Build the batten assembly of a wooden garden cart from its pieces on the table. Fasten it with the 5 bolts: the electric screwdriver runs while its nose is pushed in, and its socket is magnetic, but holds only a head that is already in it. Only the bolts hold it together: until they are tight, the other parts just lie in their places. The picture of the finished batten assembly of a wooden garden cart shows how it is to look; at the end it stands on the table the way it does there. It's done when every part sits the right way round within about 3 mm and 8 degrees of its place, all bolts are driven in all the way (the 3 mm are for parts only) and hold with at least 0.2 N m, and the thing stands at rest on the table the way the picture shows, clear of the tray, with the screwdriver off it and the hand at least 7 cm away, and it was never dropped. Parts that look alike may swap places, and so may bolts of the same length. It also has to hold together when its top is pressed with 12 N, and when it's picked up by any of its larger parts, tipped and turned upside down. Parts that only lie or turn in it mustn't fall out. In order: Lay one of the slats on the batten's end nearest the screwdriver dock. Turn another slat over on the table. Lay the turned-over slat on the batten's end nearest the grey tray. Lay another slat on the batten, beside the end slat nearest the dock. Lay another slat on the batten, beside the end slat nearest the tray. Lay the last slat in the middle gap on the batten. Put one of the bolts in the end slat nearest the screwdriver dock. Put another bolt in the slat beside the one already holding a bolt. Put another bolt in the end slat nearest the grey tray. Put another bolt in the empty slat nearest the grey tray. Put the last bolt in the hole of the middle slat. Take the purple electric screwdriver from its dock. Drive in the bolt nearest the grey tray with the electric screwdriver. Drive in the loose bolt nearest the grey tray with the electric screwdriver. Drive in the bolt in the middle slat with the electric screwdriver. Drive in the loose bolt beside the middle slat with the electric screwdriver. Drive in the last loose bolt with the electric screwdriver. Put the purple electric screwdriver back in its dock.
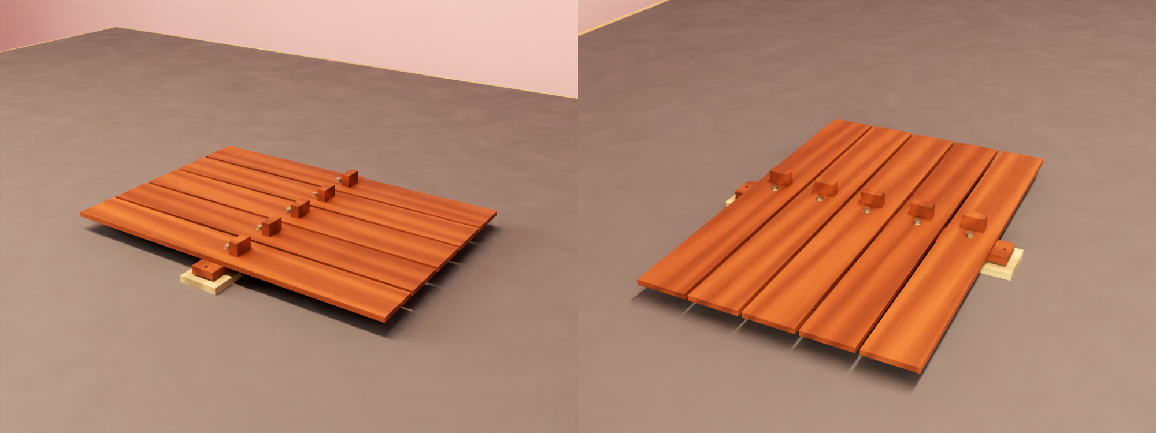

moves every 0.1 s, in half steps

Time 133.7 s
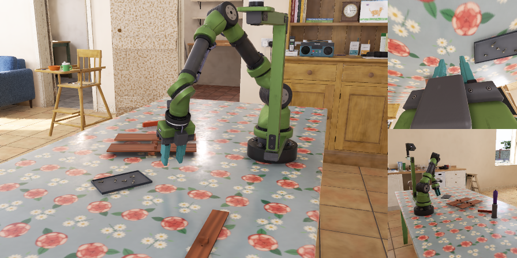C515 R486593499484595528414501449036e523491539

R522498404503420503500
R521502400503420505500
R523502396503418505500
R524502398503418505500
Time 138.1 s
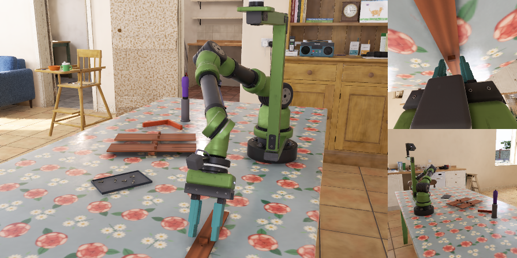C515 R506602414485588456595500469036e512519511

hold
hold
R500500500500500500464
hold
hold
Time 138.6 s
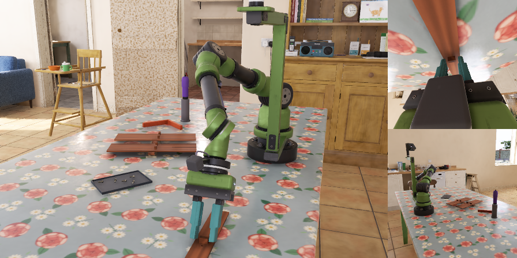C515 R506602414485588455595500469021e512519510

hold
hold
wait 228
R500488500
R500468500
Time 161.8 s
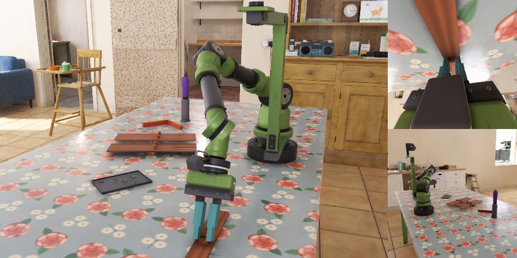C515 R506602414485588456595500469017e512519511

R498452508500502500500
R496446520500506500500
R488458544501510498500
R479478573500516500500
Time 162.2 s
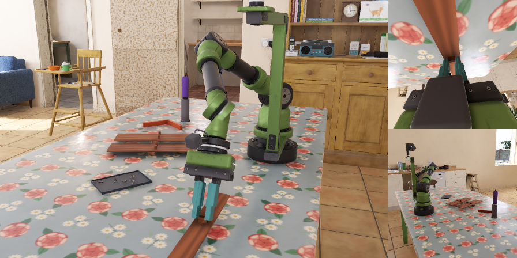C515 R505591419484588456594500465017e513512516

R473492592500520500500e498454566
R470498602500522500500
R470498606501524498500
R474498609503524499500
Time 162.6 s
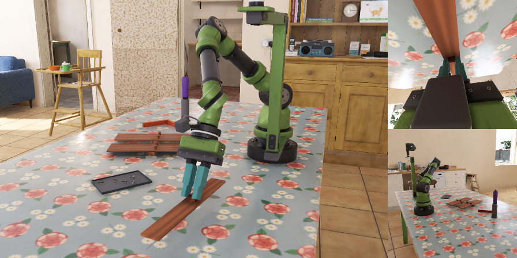C515 R498590440477588459587500451017e514501531

R474500609502524501500
R472502609502524501500
R472502609501524498500e526466563
R474502607501522498500
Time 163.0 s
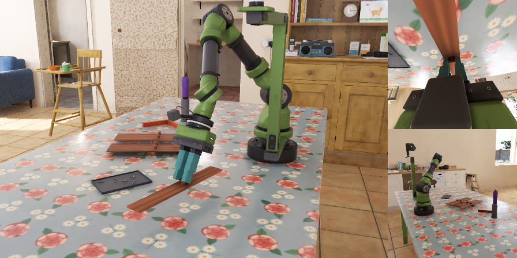C515 R493590463470588464577500436017e520492545

R477502606502522501500
R478500602502524501500
R476498602500524500500
R474498603500524500500
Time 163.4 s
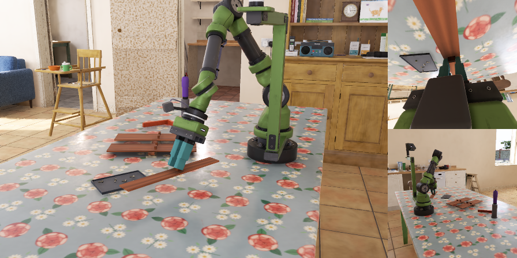C515 R488590485464588469565500424017e529485555

R473500605500522500500
R475502605500524500500
R475502605502524501500
R477502604502524501500
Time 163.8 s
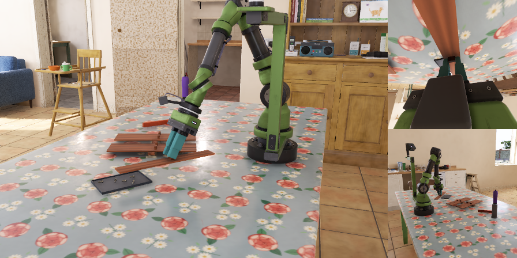C515 R482590508459588476551500414017e538481561

R480502603500522500500
R479500600500522500500
R476500602501524498500
R475498603503524499500
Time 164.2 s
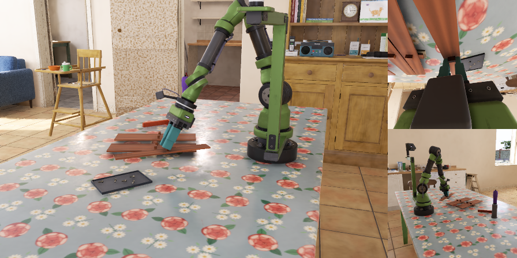C515 R478590530456588483536500407017e544479567

R475498605502524501500
R472498607500524500500
R470498606500524500500
R470496608502522501500
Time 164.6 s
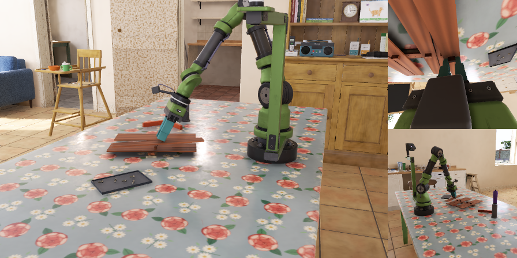C515 R472590552454588491519500402017e547481577

R473498605502522501500
R473500598500520500500
R479510579500518500500
R488522557502512501500
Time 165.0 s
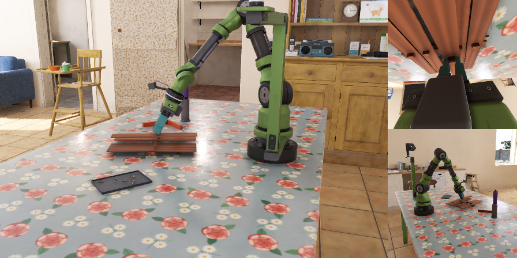C515 R467591573454589498504500400017e547485587

R494528532502506501500e478510503
R496526513
R499518502500502500500
R501508498
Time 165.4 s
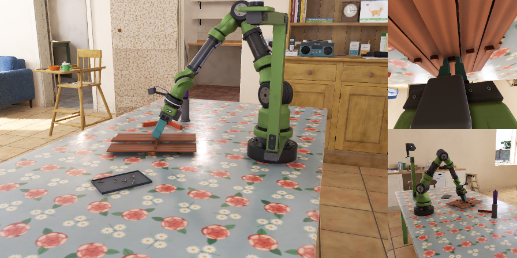C515 R466596577453589500501500400017e543487586

hold
R500500500
hold
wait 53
R500502500
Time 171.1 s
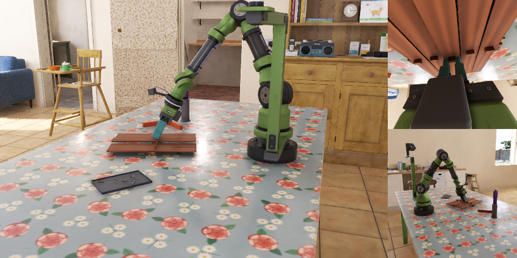C515 R466596577453589500501501400017e543487586

R501506498
R501510498
R501508498
R500506500
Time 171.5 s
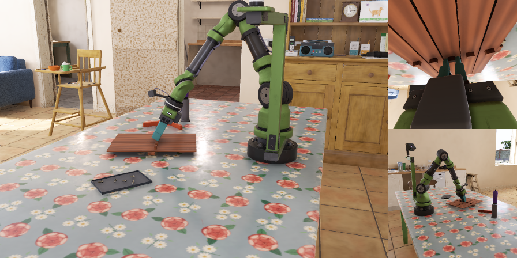C515 R466598577453588500501501400017e541487585

R500506500
R500508500
hold
hold
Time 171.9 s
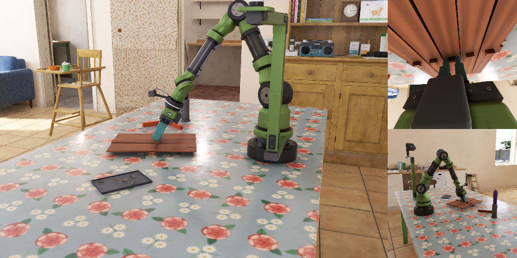C515 R466598577453588500501501400017e541486584

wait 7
R502506501
R501504503
R503504503
hold
R502506501
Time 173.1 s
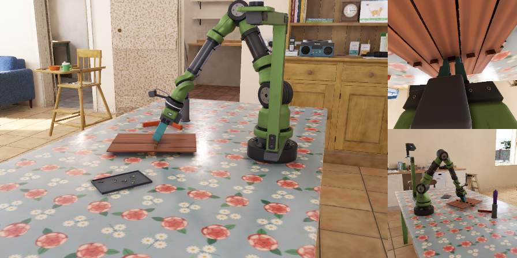C515 R466598577453588500501500400017e541487584

R500504500
hold
hold
hold
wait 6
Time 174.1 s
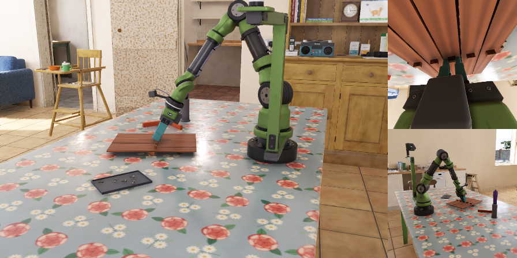C515 R466598577453588500501500400017e541486584

R500504500500500500518
hold
hold
hold
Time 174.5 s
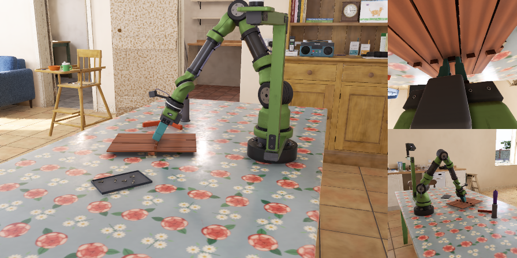C515 R466599577453588500501500400024e541486584

hold
hold
hold
hold
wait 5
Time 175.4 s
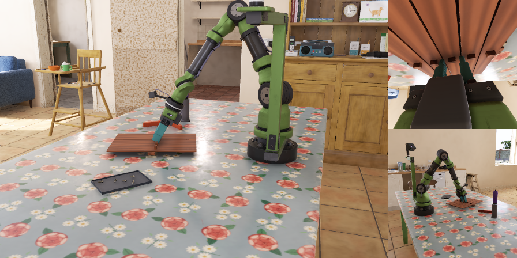C515 R466599577453588500501500400035e540487584

hold
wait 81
R500486500
R501468498500500500479
R500458487499512497500
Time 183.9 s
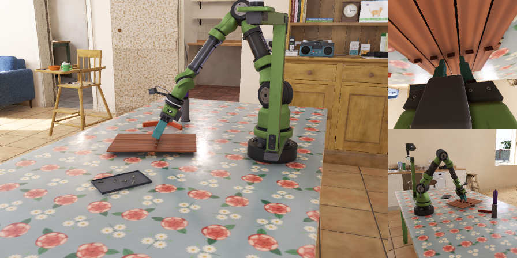C515 R466595577453588500500500400035e543486585

R495458469498530493500
R488472446497548489500
R485490430496564486500
R481500421495572484500
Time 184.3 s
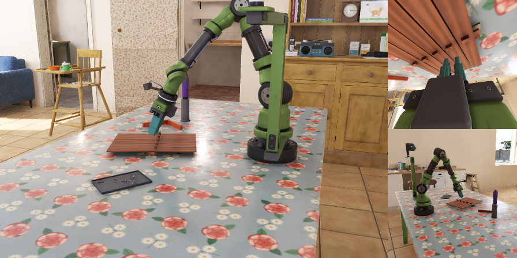C515 R464590564464592514462499407014e540483575

R480500418490576484500
R479502416488578486500
R481504416488580486500e428538471
R481504416487578488500
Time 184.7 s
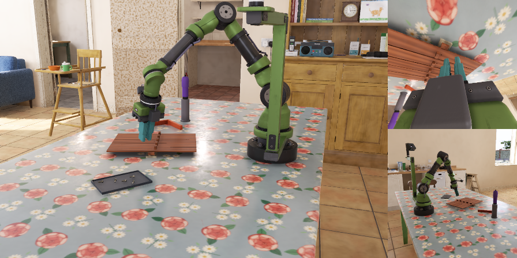C515 R459590546485597521418500443014e525489567

R481504416484578491500
R479506416483578495500
R479506414482578496500
R477504409482578498500
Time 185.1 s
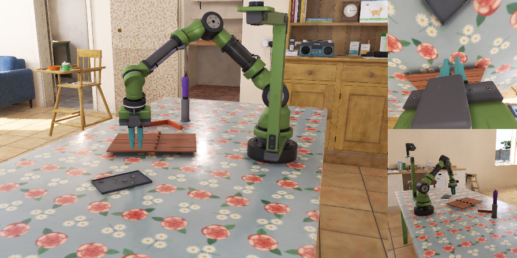C515 R456591530498599514400500491014e514497560

R475504408480578502500
R473504407482578505500
R473502407483578507500
R472502409484576510500
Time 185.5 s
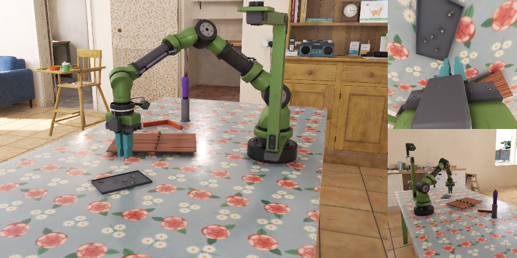C515 R449592507500600500415500553014e508504551

R472500418486572512500e490516465
R474500431488564511500
R479500441491554510500
R482500452493540508500
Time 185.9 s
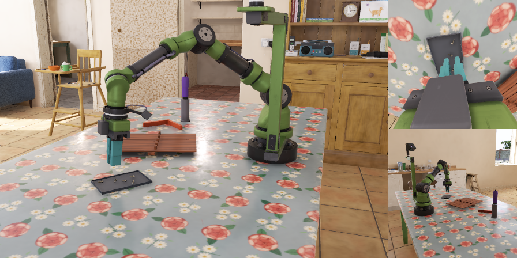C515 R444592493491599495446500584014e506507543

R486498466494530506500
R492500481496518505500
hold
R500500500500500500500
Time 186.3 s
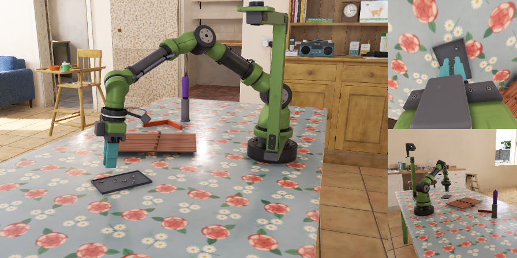C515 R443592490488599494456500590014e506508539

hold
hold
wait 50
R501502504498504506500
R501504511496512513500
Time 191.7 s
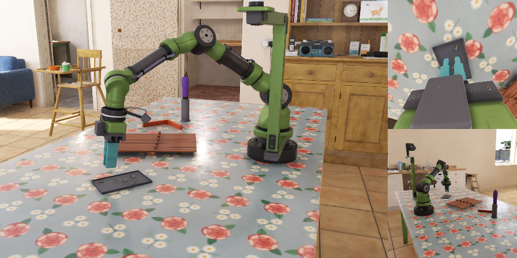C515 R443592490487599493456500590014e507507540

R500506519493524523500
R500506525491534535500
R501508530489538541500
R502508528490536539500
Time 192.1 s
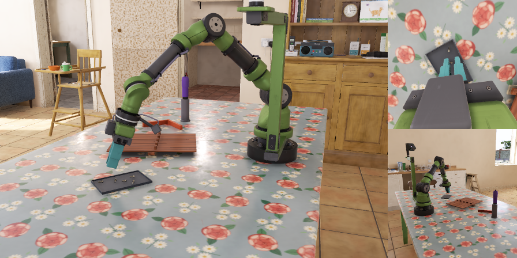C515 R443594495463593493477498597014e515498540

R502510526493534536500
R503508522494530532500
R503506518495526528500
R502504513498520520500e537502436
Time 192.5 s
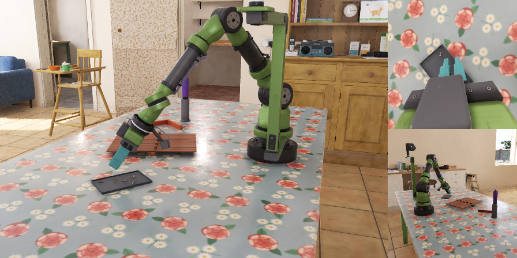C515 R443596500441581500499499600014e526493525

R501502509498516514500
hold
hold
R499500502
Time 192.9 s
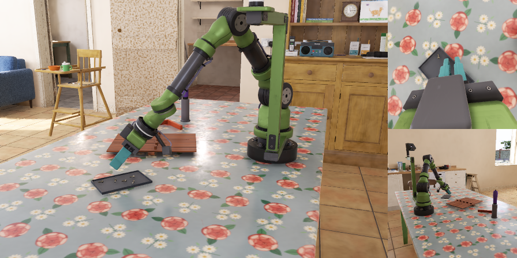C515 R444596501436577503506500600014e529494519

hold
hold
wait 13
R506502500500502506500e506500495
R518504502502502513500e509498492
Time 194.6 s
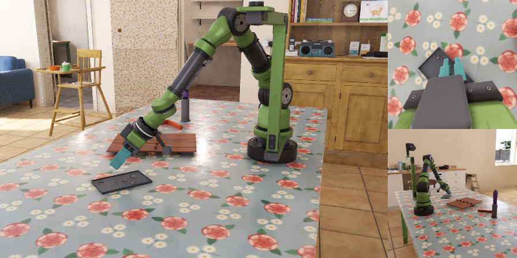C515 R444596501435576504506500600014e529494519

R531508501504502520500
R540512498502504528500e502502494
R542514494501504530500e490510497
R535512496500502527500e485514493
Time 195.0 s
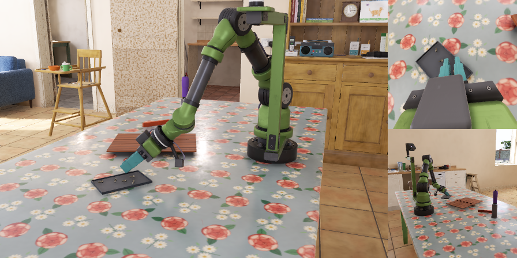C515 R452598501423563507509500600014e529495517

R524514497500502519500e484518491
R513520500
R504520499501500503500e482516496
R502516501
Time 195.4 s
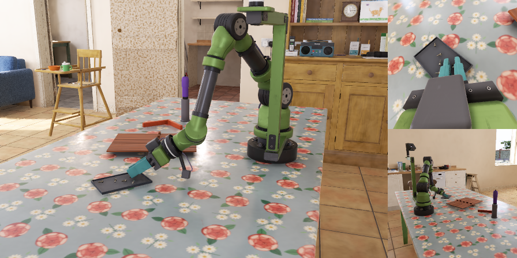C515 R455602501417556508510500600014e526498516

R500508500e488506505
R502508501
hold
hold
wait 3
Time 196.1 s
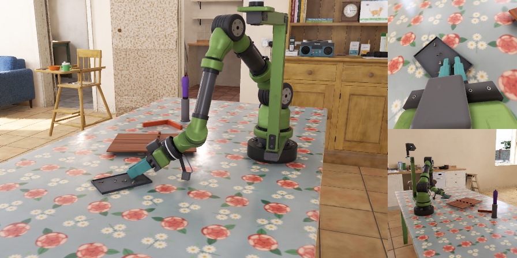C515 R455602501417555508510500600014e525499516

R504506499
R504502499e495498509
hold
Re488502511
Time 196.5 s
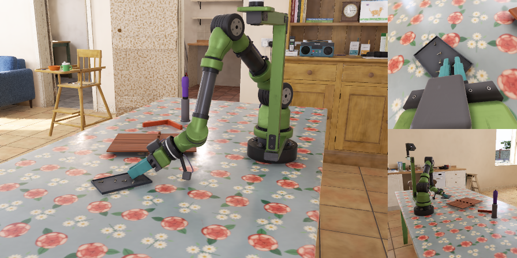C515 R456602501417555508510500600014e524498517

R500504500
hold
hold
R500504500500500500496
hold
